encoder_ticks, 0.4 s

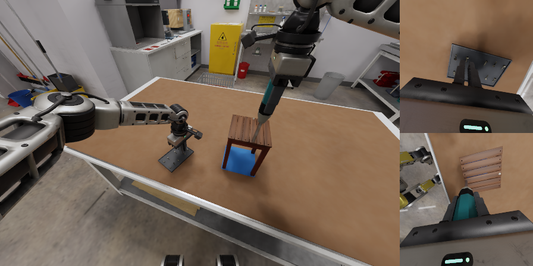R joints 108 43 -85 102 -74 104 -13, 420 -178 344, 0 -1 -100, 96 -28 0, 34. L joints 83 13 -114 63 -85 64 -77, 521 80 30, 0 0 -100, -80 61 0, 9. Torso joints 412. Base. Head 0 44. Camera 122 0 529, 72 0 -70, 0 -100 0
3276,2540,1078,3207,1210,3231,1903,34,2993,2192,752,2767,1087,2777,1177,9,412,0,0,2048,2047,2550

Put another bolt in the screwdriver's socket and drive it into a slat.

3272,2542,1078,3208,1212,3226,1902,1,2992,2191,752,2765,1087,2778,1176,9,412,0,0,2048,2047,2549
